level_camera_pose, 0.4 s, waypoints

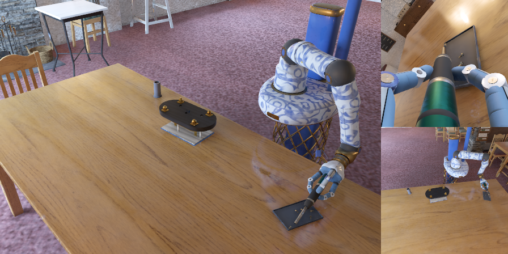R 454 876 925, -66 30 -68, 1 92 39, 22, tips 0 -25 145, 16 9 145, -12 6 146. Base. Camera 933, 0 54 84, 100 0 0
R614719481434530432501592539022t500500500i500500500m500500500 B500500500

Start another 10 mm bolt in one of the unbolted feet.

R613719481434530432501592539006t501533480i470471469m519483485
